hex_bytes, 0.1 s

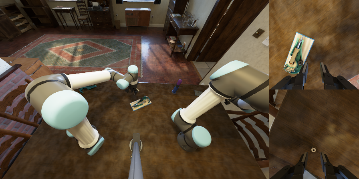R 775 789 462, 0 100 0, -89 0 -45, 34. L -11 710 521, 0 100 0, -76 0 65, 32. Camera 857, 0 79 61, 100 0 0

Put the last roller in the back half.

7FB7FC820800800800B498008008008008008009FE
